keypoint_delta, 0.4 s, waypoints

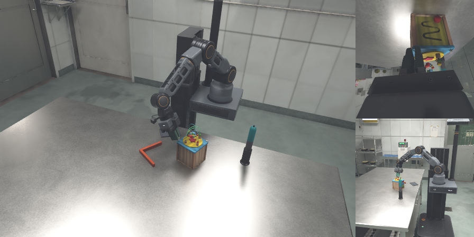R 25 733 978, 41 89 -21, 43 1 90, 6. Base. Camera 872, 3 54 84, 100 -5 0

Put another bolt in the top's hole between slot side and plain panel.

R499512501503501506498500495
